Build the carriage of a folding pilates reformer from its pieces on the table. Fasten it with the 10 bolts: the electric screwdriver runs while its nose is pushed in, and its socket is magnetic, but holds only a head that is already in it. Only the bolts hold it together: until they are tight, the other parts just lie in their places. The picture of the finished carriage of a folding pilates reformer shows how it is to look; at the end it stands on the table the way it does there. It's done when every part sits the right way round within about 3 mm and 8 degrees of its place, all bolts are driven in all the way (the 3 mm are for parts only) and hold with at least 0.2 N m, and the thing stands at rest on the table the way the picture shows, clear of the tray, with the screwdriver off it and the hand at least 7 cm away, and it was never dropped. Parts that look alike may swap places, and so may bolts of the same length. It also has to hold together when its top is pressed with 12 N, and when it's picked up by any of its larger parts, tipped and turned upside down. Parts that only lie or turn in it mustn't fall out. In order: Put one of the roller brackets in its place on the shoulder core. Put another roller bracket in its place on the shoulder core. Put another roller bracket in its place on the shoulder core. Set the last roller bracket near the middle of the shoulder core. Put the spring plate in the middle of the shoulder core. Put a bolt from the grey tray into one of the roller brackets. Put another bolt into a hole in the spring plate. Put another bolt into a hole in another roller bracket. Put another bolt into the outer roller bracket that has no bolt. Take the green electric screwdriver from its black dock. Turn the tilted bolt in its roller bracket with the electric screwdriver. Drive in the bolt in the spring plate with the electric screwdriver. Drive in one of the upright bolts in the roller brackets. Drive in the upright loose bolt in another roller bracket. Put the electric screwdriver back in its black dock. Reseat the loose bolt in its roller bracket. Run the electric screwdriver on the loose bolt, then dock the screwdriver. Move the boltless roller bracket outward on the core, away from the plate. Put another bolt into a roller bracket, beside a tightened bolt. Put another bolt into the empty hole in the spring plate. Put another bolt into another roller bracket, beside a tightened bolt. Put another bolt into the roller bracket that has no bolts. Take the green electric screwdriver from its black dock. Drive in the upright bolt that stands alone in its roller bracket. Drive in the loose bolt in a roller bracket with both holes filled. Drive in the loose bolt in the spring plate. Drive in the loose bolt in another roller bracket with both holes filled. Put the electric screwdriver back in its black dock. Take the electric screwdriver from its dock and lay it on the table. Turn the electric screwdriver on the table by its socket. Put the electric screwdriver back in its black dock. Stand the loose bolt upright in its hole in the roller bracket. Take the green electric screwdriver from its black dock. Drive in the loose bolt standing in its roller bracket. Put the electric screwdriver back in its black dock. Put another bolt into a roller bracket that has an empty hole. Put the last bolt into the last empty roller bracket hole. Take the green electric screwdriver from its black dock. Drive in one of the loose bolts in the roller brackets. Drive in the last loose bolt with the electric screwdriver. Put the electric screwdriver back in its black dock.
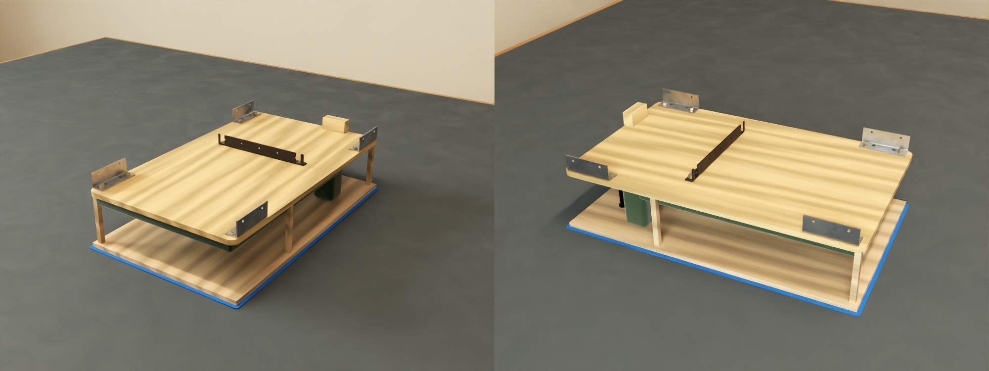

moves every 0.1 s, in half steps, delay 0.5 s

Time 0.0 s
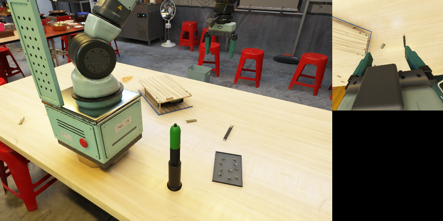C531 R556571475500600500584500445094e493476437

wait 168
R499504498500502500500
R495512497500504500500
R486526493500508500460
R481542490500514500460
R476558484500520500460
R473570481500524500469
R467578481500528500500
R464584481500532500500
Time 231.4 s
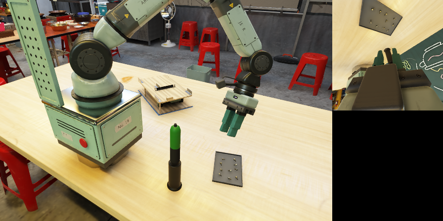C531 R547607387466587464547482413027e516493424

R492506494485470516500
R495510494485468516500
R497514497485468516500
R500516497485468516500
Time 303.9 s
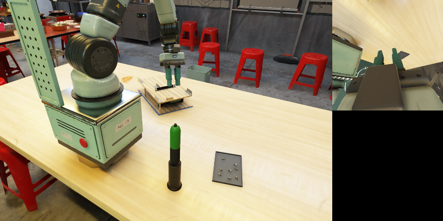C531 R510596453507590457593510536027e481473445

R542486399470492487500
R544492401471490485500
R545502402473488484500
R546510401473486484500
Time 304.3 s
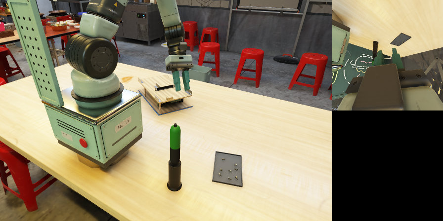C531 R518592432515578440593510536027e481473444

R545520405476482484500e551556537
R540534409477480483500
R537548420481478485500
R536560432485478486500
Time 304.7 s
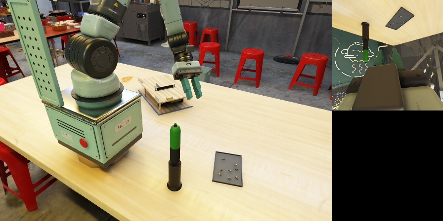C531 R527590411527562426591508540027e485476448

R532570443489478488500e585618521
R526582451492478491500
R520590459495480491500
R516592467499482493500
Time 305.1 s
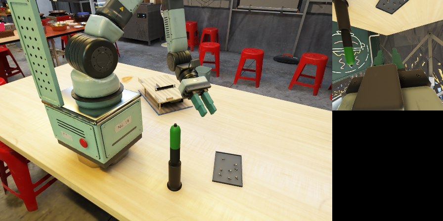C531 R536596392543546422586505550027e497491456

R513590475502484496500
R508584482500486497500
R504574489500490497500
R501562492502494499500
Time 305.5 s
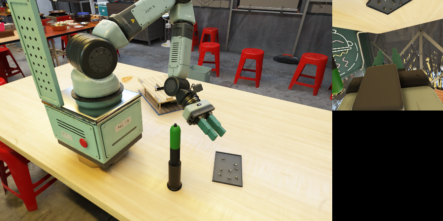C531 R542611382557536427578503562027e514516459

R500546494
R500526497500498500500
R502512499
hold
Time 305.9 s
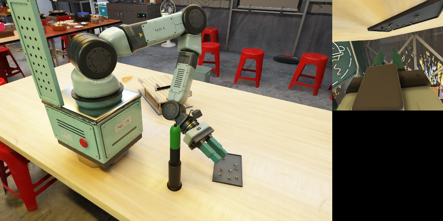C531 R544629377565535432572501570027e522539457

hold
hold
hold
hold
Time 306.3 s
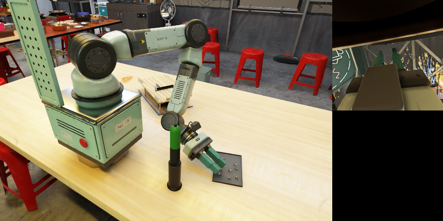C531 R545635377566535434571500571027e523546456

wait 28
R500502500500500500484
R500504500
R500506500
R502510499
R502512499
R502514499
R500512500
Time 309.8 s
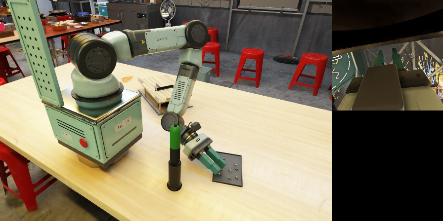C531 R545636377566535434571500571020e523546456

R500508500
R500504500
R500502500
R500502500500500500489
